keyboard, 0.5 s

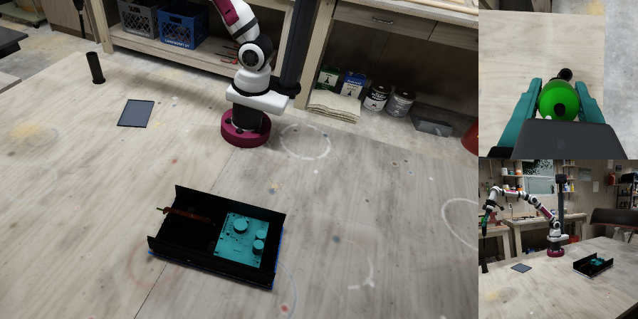R -467 310 995, -41 90 16, 40 2 92, 37. Camera 1432, 6 72 69, 100 -8 0

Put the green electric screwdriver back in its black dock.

> a19 f83 w30 k1 l5 x17
